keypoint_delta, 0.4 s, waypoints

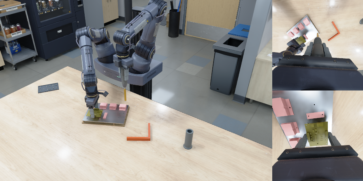R -272 954 1233, 1 100 -1, -15 0 -99, 71. L -78 687 1197, 0 100 0, 69 0 -73, 31. Base. Camera 1007, -1 54 84, 100 2 0

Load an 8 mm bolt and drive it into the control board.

R501513501498501489501501509 L500499500479500523522500477 B500500500
